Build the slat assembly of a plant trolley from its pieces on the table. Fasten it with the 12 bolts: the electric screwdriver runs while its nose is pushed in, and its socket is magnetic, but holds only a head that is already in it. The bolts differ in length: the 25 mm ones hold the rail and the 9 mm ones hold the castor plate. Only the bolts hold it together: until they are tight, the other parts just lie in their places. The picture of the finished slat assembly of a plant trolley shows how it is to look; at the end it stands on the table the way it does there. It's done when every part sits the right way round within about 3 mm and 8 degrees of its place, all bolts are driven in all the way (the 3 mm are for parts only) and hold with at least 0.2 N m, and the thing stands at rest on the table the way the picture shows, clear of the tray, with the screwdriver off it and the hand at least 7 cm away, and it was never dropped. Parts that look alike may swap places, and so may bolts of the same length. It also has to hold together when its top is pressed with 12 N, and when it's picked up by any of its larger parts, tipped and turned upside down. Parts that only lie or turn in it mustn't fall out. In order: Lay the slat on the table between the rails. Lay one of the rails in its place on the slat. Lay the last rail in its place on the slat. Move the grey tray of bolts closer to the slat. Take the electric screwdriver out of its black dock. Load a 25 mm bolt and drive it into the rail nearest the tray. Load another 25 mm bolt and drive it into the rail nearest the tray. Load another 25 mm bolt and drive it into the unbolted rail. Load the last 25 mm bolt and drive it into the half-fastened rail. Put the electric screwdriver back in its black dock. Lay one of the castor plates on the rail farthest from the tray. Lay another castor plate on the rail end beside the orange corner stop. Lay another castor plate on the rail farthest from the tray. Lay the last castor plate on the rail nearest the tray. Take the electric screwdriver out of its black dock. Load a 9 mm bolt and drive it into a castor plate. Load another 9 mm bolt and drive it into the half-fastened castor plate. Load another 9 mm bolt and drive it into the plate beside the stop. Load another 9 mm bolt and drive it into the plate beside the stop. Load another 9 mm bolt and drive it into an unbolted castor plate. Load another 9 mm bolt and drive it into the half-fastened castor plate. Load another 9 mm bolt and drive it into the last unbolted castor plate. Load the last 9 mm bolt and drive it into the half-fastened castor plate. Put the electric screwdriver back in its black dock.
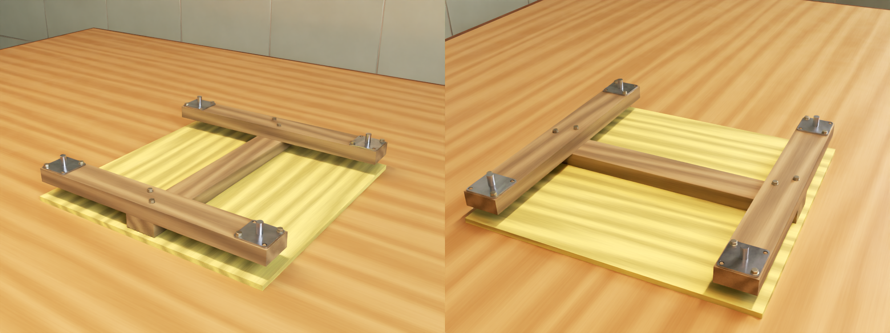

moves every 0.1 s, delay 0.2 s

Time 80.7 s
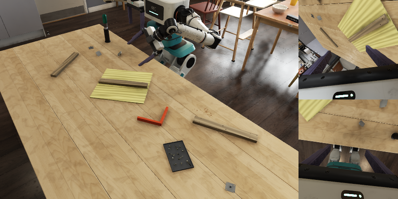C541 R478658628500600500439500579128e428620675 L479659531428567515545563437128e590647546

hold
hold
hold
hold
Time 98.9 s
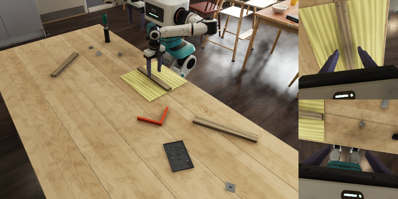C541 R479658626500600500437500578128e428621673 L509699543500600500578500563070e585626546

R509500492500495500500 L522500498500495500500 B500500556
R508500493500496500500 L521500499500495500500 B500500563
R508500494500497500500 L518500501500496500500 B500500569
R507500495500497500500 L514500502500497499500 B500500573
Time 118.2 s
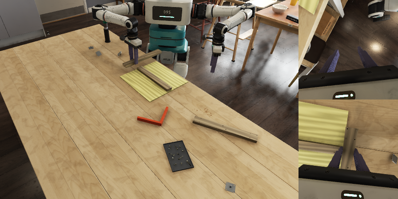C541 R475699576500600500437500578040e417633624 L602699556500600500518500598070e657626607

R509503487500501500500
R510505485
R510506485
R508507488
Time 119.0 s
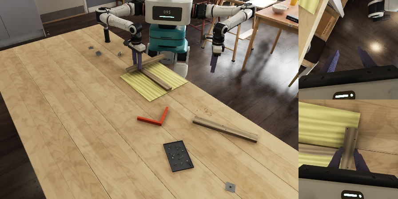C541 R481703567500600500438500579040e424635616 L602699556500600500518500598070e657626607

R500503501
hold
R499502500
hold
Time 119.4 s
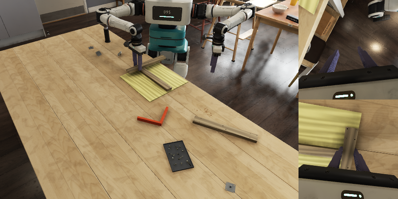C541 R481705566500600500439500579040e424635616 L602699556500600500518500598070e657626607

R500502500
hold
R501502500
hold
R501503501
hold
R500503502
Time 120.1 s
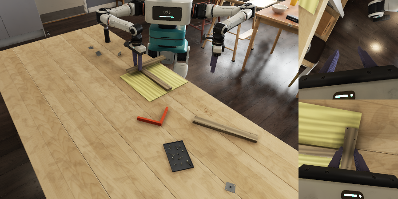C541 R481705566500600500438500579040e425635616 L602699556500600500518500598070e657626607

hold
R499502501
hold
R499503500
hold
R500502500
hold
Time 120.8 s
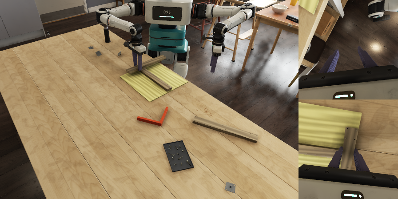C541 R481705566500600499439500579040e424636616 L602699556500600500518500598070e657626607

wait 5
R500500501
R499493503
R494485509
R484478521
R478481527e477490526
R482493522
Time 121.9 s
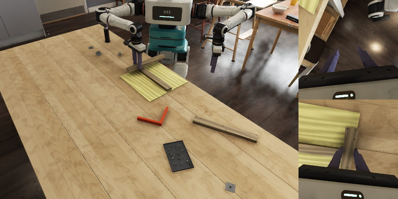C541 R479701569500600499438500579040e420633620 L602700556500600500518500598070e657626607

R489503514
hold
hold
hold
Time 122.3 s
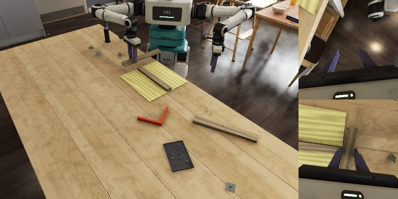C541 R472698577500600499438501579040e415632627 L602699556500600500518500598070e657626607

hold
hold
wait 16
R503500497
R506501493
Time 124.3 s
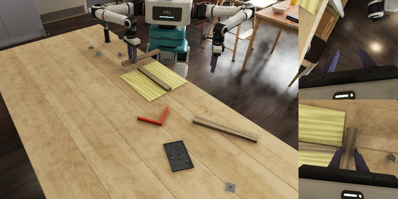C541 R472698577500600499439500579040e415632626 L602699556500600500518500598070e657626607

R510503488
R513504483
R514505482
R513506484
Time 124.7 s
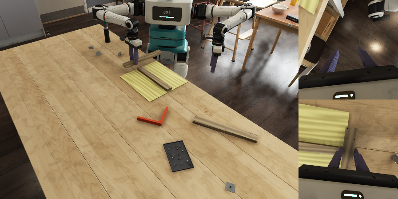C541 R477699572500600500439500579040e419633621 L602699556500600500518500598070e657626607

R510507488
R507508492
R504508495
R503507498
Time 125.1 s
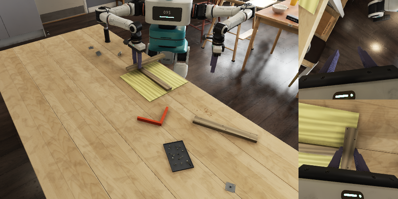C541 R481702567500600500439500579040e424634617 L602699556500600500518500598070e657626607

R501504499
R500502500
R499502500
R498502499
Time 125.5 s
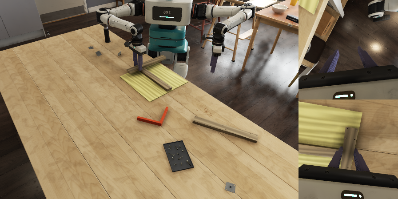C541 R482705566500600499439500579040e425635616 L602699556500600500518500598070e657626607

hold
R500501498
R501501499
R502502501
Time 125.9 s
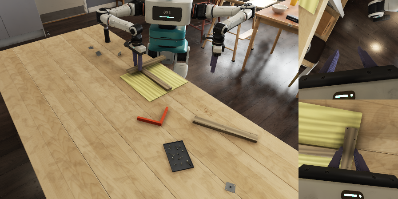C541 R481705566500600499438501579040e425635616 L602699556500600500518500598070e657626607

R501502502
R501502503
R499502503
R498501503
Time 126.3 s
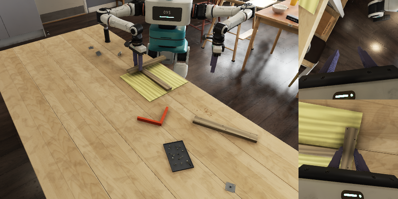C541 R482705566500600499439500579040e425635615 L602699556500600500518500598070e657626607

hold
R498501501
R499501499
hold
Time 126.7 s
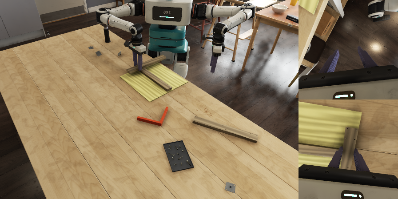C541 R481705566500600499439501579040e424635616 L602699556500600500518500598070e657626607

hold
R501502500
hold
hold
hold
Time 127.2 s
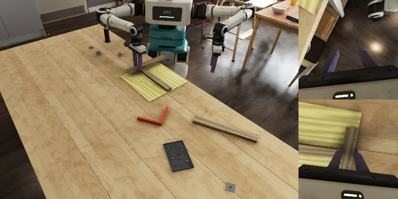C541 R481705566500600499439500579040e424635616 L602699556500600500518500598070e657626607

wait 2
R501501500
R503496498
R505489496
R511480487
R519477477
R520486477
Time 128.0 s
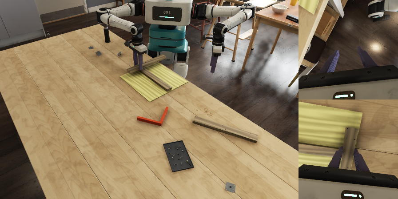C541 R482703565500600500439500579040e426634615 L602700556500600500518500598070e657626607

R514499482
R507503490
hold
R500500499
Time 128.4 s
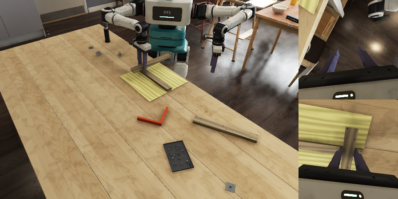C541 R490697556500600500439500579040e435632608 L602699556500600500518500598070e657626607

hold
R500500500
hold
hold
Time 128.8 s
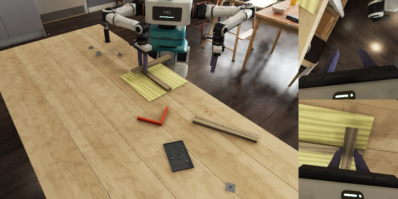C541 R490698555500600499439500579040e436632608 L602699556500600500518500598070e657626607

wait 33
R498500502
R496501505
R492503509
R489505514e486498509
R488506517
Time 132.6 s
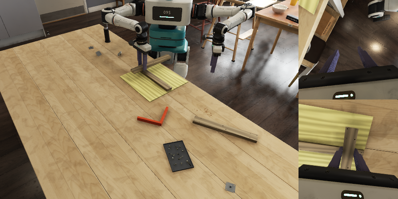C541 R488698557500600499439500579040e433633609 L602699556500600500518500598070e657626607

R488506517
R489509514501500500500
R491509510
R494508506
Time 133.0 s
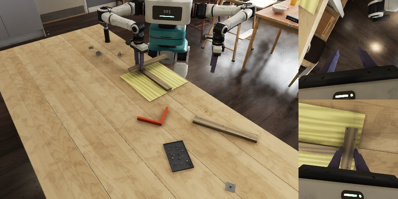C541 R483702564500600499439500579040e426633614 L602700556500600500518500598070e657625607

R497507502
R499505501
R500503500
R500503500
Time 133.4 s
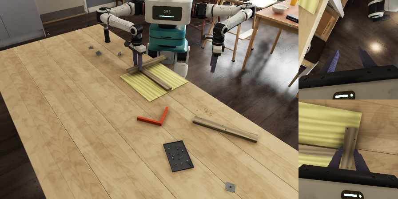C541 R481705566500600500439500579040e425635616 L602699556500600500518500598070e657625607

R499503500
R499503499
hold
R500502499
R501502499
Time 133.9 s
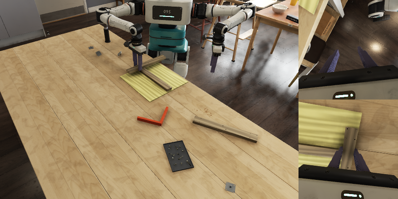C541 R481705566500600500438500579040e425635616 L602699556500600500518500598070e657625607

R501502500
R500502502
hold
R499502503
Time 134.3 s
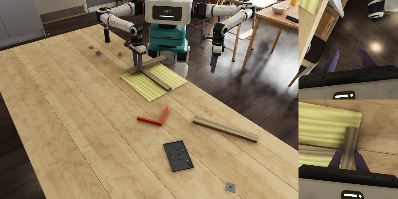C541 R481705566500600499439500579040e425635616 L602699556500600500518500598070e657625607

R498502502
R498503500
R498503498
R498502498
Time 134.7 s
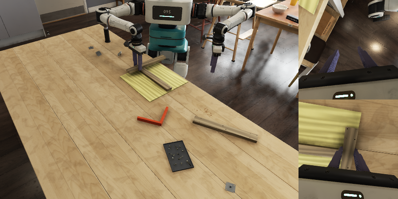C541 R481705566500600499439501579040e424635616 L602699556500600500518500598070e657625607

R500502499
R501502499
hold
R501502500
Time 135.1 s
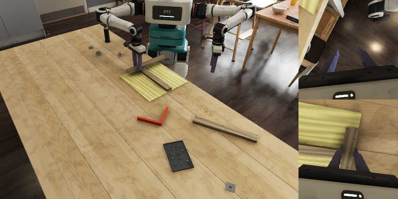C541 R481705566500600500438500579040e424635616 L602699556500600500518500598070e657625607

hold
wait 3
R500498501
R499492503
R494483509
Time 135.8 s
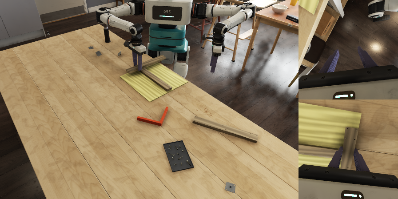C541 R481705566500600499439500579040e424635616 L602699556500600500518500598070e657625607

R484478519
R480483523
R484495520
R490503513
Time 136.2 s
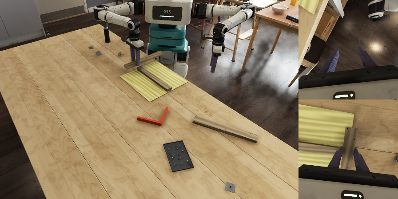C541 R476698572500600499438501579040e420632620 L602699556500600500518500598070e657625607

hold
R500501501
hold
hold
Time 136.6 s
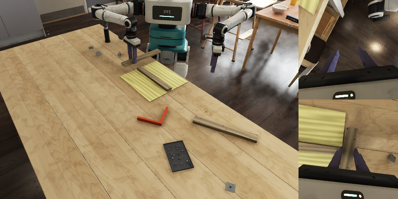C541 R473698577500600500438500579040e416632626 L602699556500600500518500598070e657625607

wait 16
R501500498
R504502495
R509503491
R513504487
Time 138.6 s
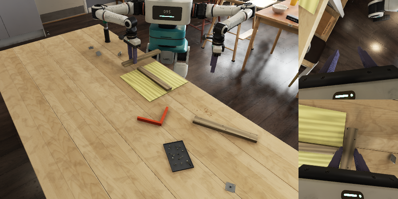C541 R473698576500600500439500579040e416632625 L602699556500600500518500598070e657625607

R515505484
R514505484
R511506486
R507507490
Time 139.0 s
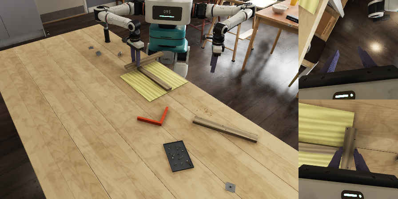C541 R480701569499600500439500579040e423633618 L602699556500600500518500598070e657625607

R503508495
R501507498
R500505499
R500503500
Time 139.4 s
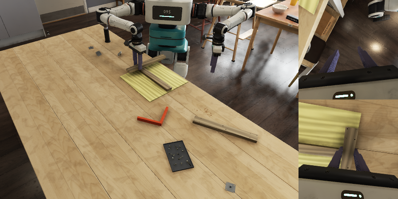C541 R481704566499600500439500579040e425635616 L602699556500600500518500598070e657625607

R499502500
hold
R499501499
R500502499
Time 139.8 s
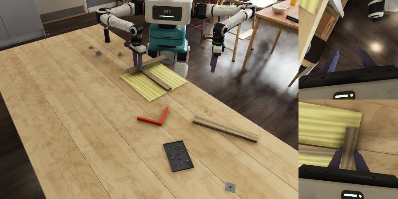C541 R481705566500600499438500579040e425635616 L602699556500600500518500598070e657625607

hold
R502502500
R502502501
R501502502
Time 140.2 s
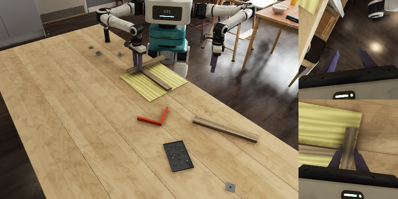C541 R482705566500600499439500579040e425635615 L602699556500600500518500598070e657625607

R500502503
R498502503
R497502502
R497502500
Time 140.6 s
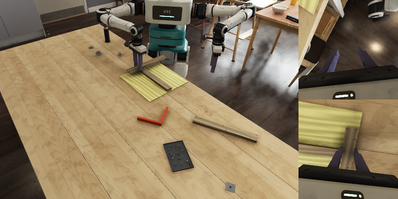C541 R482705566500600499439500579040e425635615 L602700556500600500518500598070e657625607

R498502499
R498502498
R499503499
R501503500
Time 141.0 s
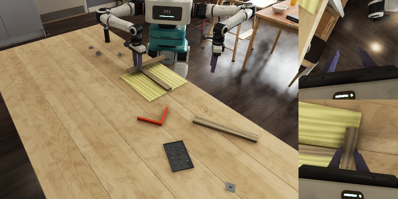C541 R481705566500600500438500579040e424636616 L602699556500600500518500598070e657625607

R501503501
hold
hold
hold
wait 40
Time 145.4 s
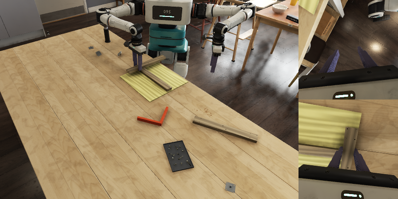C541 R481705566500600499439500579040e424635616 L602699556500600500518500598070e657625607

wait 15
R500501501
R499496501
R493490502
R483482502e490489511
R473481503
R464485505
R465492505500500500500
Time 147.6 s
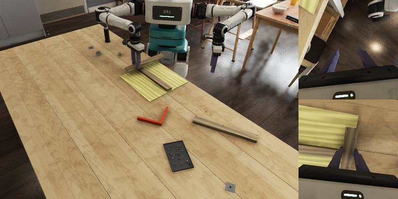C541 R477701567500600499438500579040e422633618 L602700556500600500518500598070e657626607

R476501504
R488505502
R495504501
hold
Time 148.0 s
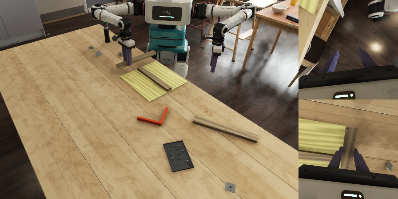C541 R463698569500600499438501579040e414633627 L602699556500600500518500598070e657626607

hold
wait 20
R501499500
R503500497
R506501493
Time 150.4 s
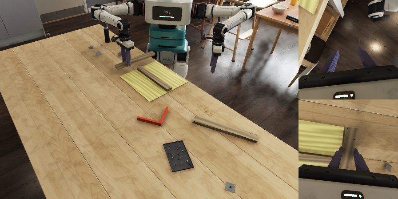C541 R463698569500600499438500579040e414633627 L602699556500600500518500598070e657626607

R510502488
R513503485
R514505484
R512507484
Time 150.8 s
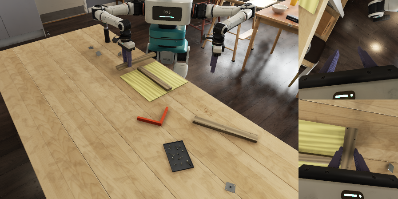C541 R466699565500600500438500579040e418633622 L602699556500600500518500598070e657626607

R509509488
R506509493
R504507497
R502506499
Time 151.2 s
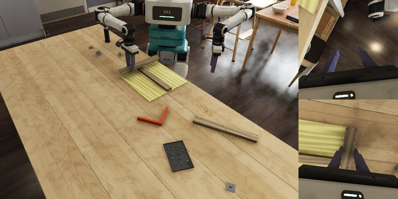C541 R471702559499600500438500579040e423635617 L602699556500600500518500598070e657626607

R500504499
R500502499
R500501499
hold
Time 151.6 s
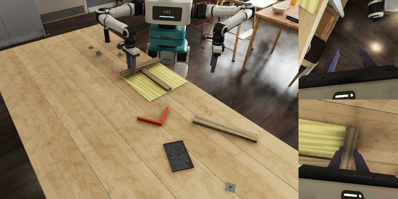C541 R471705558500600499438500579040e423636617 L602699556500600500518500598070e657626607

hold
R501499499
hold
R502499500
